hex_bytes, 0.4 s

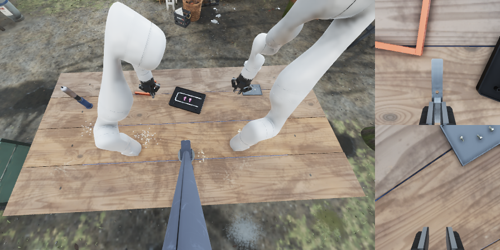R 324 670 499, -1 100 0, 86 1 -51, 22. L -227 674 485, 0 100 0, 100 0 5, 7. Camera 800, 0 93 36, 100 0 0

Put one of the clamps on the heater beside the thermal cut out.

A89BE08178058048D4BEF85AC9B85E7FA7FCA96FFF
